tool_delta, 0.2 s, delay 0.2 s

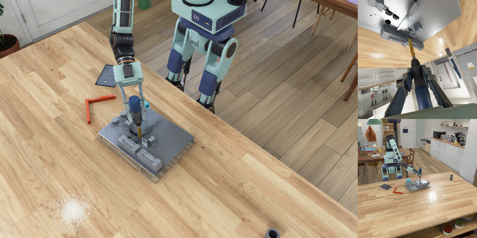R -146 800 710, 22 49 -84, 97 -2 24, 29. Base. Camera 1765, 0 75 66, 100 0 0

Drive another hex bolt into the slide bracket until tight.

R499501431495507470471
